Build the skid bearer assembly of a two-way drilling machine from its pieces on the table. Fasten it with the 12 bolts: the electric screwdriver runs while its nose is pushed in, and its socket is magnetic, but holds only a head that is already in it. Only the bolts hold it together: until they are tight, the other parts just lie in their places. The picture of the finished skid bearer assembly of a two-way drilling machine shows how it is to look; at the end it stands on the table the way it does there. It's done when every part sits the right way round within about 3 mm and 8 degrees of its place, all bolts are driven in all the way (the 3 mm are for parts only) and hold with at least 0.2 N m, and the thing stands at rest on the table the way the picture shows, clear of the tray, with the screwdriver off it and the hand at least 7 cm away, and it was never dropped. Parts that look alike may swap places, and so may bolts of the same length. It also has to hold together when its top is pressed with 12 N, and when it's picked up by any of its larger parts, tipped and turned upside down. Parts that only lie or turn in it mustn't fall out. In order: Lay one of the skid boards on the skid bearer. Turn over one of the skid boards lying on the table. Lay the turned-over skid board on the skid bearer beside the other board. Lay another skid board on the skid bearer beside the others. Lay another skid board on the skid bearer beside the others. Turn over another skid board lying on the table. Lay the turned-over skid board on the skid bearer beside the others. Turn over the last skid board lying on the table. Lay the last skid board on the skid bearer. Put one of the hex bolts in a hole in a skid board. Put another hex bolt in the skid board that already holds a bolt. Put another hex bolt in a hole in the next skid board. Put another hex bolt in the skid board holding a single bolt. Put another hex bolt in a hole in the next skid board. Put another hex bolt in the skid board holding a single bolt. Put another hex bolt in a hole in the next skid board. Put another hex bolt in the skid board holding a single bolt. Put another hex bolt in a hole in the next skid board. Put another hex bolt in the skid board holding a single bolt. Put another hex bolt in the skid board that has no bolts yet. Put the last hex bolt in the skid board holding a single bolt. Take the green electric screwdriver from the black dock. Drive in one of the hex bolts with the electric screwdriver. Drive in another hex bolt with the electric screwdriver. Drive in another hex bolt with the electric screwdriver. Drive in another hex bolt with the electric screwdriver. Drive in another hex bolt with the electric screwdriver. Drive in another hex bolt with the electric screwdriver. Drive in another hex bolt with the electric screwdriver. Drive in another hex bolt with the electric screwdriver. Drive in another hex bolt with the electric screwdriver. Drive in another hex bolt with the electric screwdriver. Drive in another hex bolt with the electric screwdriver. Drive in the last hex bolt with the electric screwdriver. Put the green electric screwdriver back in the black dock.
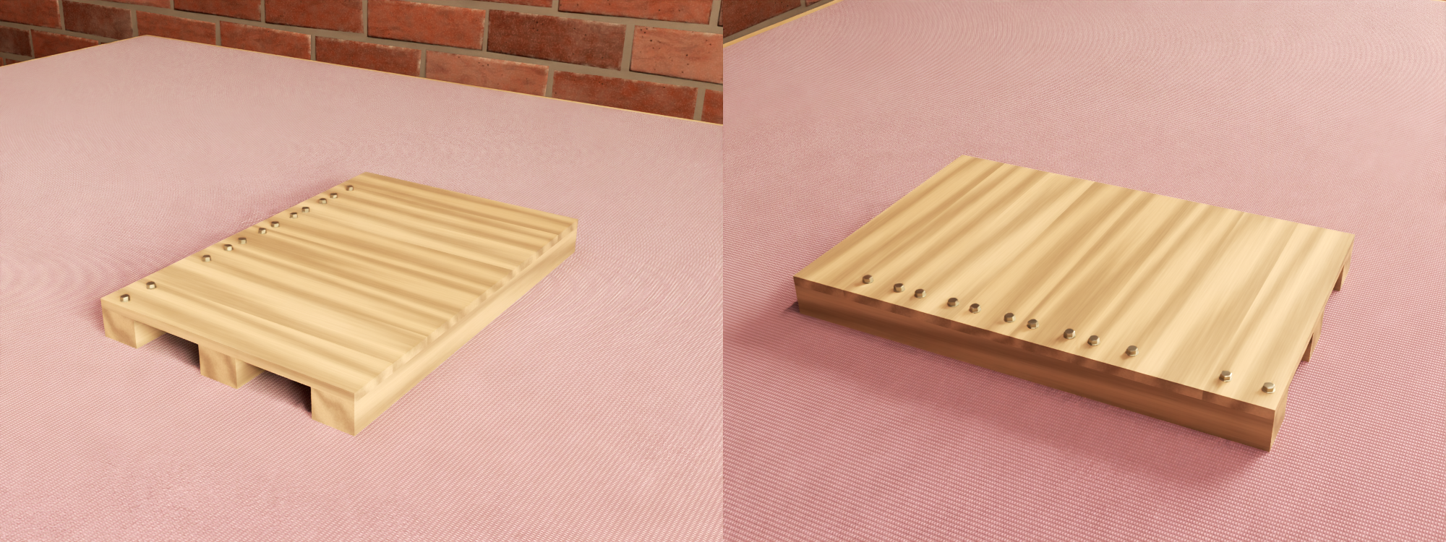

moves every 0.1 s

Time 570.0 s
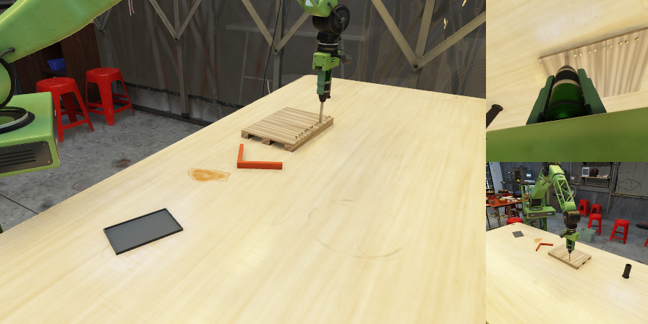C527 R572595562500600500440500420038e490462517

hold
hold
hold
hold
hold
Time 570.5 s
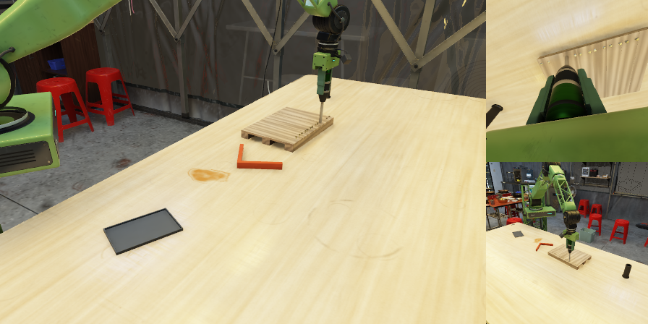C527 R572595562499600500440500420038e490462517

hold
hold
hold
hold
hold
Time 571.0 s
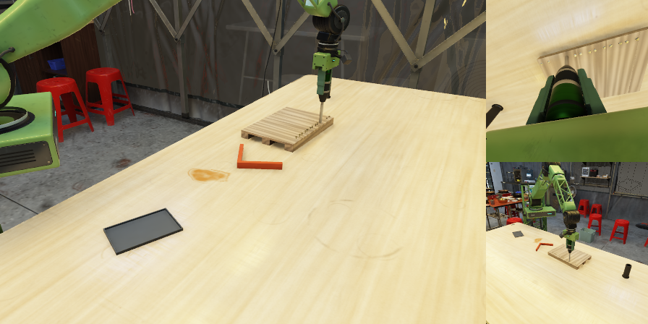C527 R572595562500600501440500420038e490462517

R500496500
R501475500
R500463498
R494476490
R490502485
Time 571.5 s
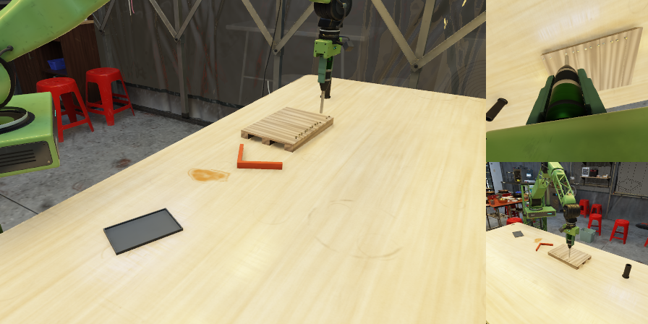C527 R571585560499600500440500420038e487456515

R492515489
R496512495
R499506498
R500502499
hold
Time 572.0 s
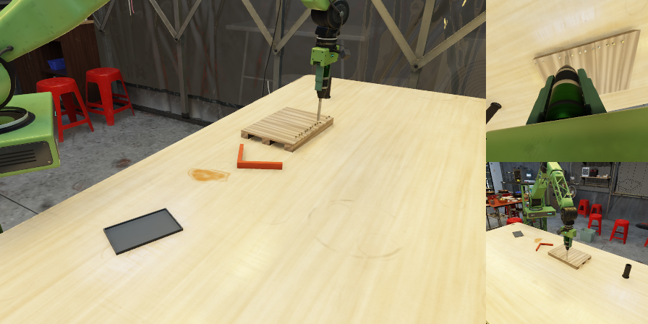C527 R569591557499600500440499420038e487456514

hold
hold
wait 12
R499501500
R499503500
R499504500
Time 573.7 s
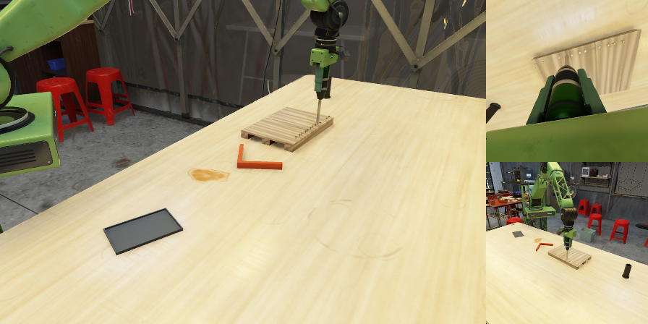C527 R568592557499600500440499420038e487456514

R499504500
R500503500
R500502500
R500503500
hold
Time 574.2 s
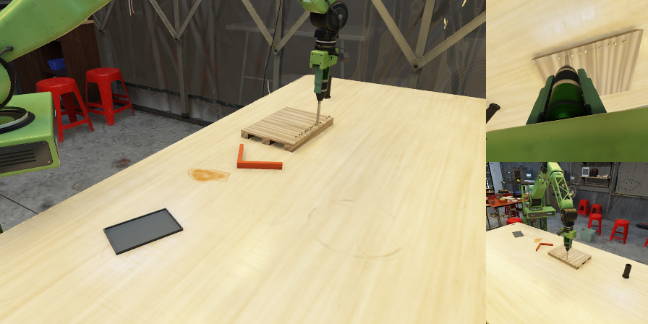C527 R568593557499600500440500420038e488457514

hold
R500501500
R500502500
hold
R500502500
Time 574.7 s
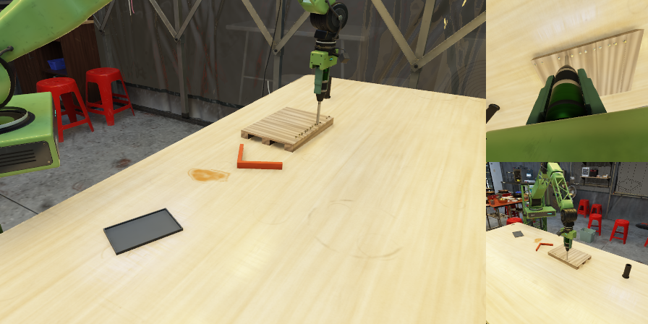C527 R568593557499600500440500420038e488457515

R500503500
hold
hold
hold
R500503500
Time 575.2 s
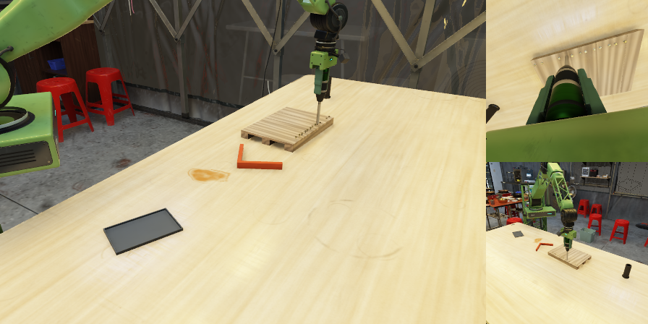C527 R568593557499600500440499420038e488457515

hold
hold
hold
R500503500
hold
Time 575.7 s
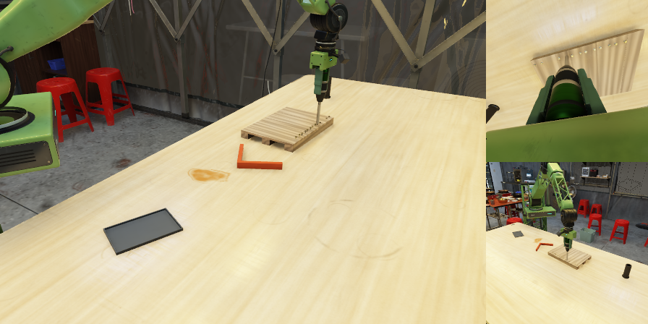C527 R568594557499600500440499420038e488458515

hold
hold
hold
hold
hold
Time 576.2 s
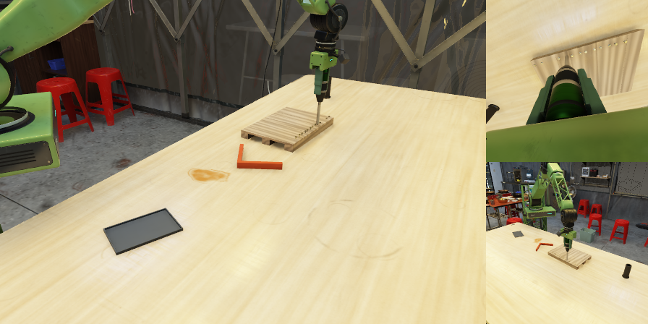C527 R568594557499600500440499420038e488458515

hold
hold
hold
R500503500
hold
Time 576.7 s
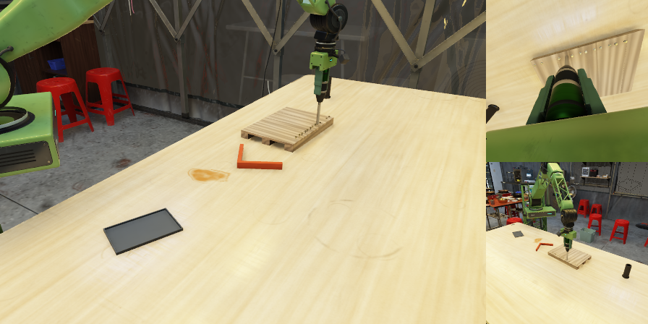C527 R568594557499600500440499420038e488458515

R500503500
hold
hold
R500503500
hold
